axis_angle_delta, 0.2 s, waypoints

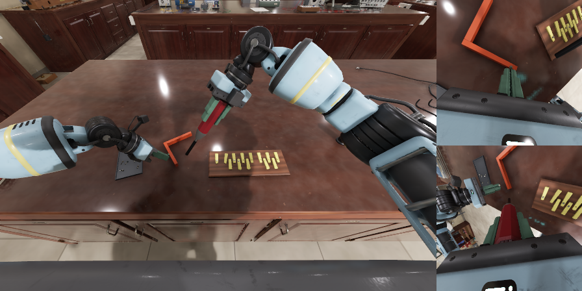R 551 21 221, -22 55 -81, 31 -75 -59, 33. L 530 201 56, 21 -50 -84, -69 -69 24, 2. Base. Head 0 50. Camera 204 0 510, 64 0 -77, 0 -100 0

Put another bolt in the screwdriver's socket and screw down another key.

right position: 0.0 0.0 0.1; rotation: 1.00 0.03 0.02 0.2; gripper: 0.0
left position: -1.0 -2.2 0.2; rotation: -0.18 -0.63 -0.76 11.2; gripper: 0.0
